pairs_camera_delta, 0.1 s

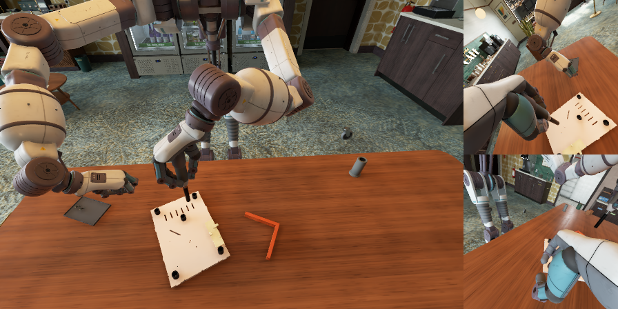R -393 135 748, -4 54 84, 96 -22 19, 13, tips 24 33 133, 26 79 135, 9 54 93. L -130 60 556, 9 76 64, 92 -31 24, 17, tips 23 -38 152, 34 -80 154, 8 -71 152. Base. Camera 1487, -2 -73 -68

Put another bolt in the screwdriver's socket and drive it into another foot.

R: position x=-28 y=-6 z=-3 rotation rx=-3.5 ry=-4.8 rz=-7.3 grip=-4 thumb thumb_x=+0 thumb_y=+3 thumb_z=+0 index index_x=+0 index_y=-2 index_z=+0 middle middle_x=+0 middle_y=+0 middle_z=-1 | L: position x=+1 y=+0 z=-14 rotation rx=+0.1 ry=+2.9 rz=+2.7 grip=-15 thumb thumb_x=+2 thumb_y=-32 thumb_z=-13 index index_x=-3 index_y=+18 index_z=-5 middle middle_x=+0 middle_y=+10 middle_z=-5 | base forward=+0 left=+0 turn_left=+0.0
